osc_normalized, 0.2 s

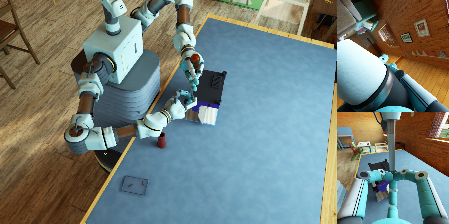R 498 -170 1108, 34 93 -12, 79 -35 -50, 0, tips 0 -7 133, 6 4 133, -6 3 132. L 532 -237 1278, 56 -83 -2, 83 56 1, 22, tips 0 -20 140, 14 -13 156, -16 -8 156. Base. Camera 718 -947 2034, -24 57 -79, 92 40 1

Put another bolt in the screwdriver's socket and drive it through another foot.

[-0.007, 0.020, 0.004, 0.000, 0.000, 0.000, 1.00, 0.000, 0.000, 0.000, 0.000, 0.000, 0.000, 0.000, 0.000, 0.000, 0.020, 0.018, 0.003, 0.002, -0.005, 0.088, 0.63, 0.000, 0.000, 0.000, -0.007, 0.001, 0.000, 0.000, 0.000, 0.000, 0.000, 0.000, 0.000]
